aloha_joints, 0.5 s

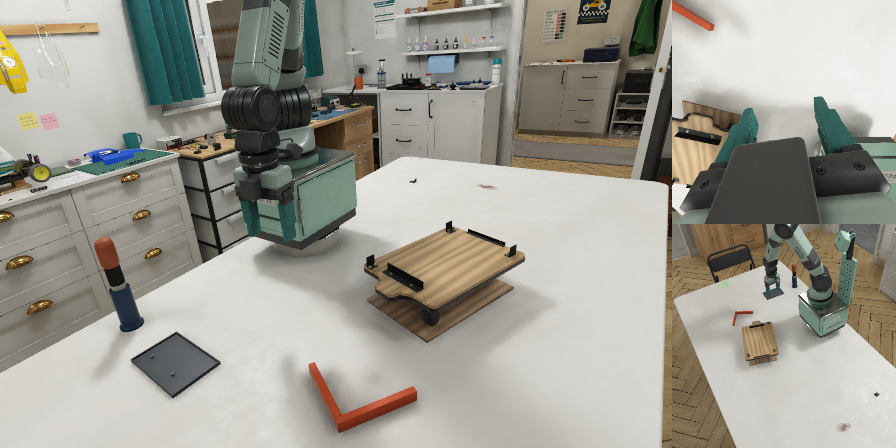R joints 25 24 -34 136 32 26 -5, 190 -295 202, 1 0 -100, -99 -17 -1, 70. Camera 717 -763 517, -57 71 -41, 80 59 -8
[0.433, 0.422, -0.594, 2.382, 0.558, 0.459, -0.092, 0.74]

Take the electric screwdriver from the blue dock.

[0.694, 0.446, -0.693, 2.265, 0.524, 0.577, -0.200, 0.74]
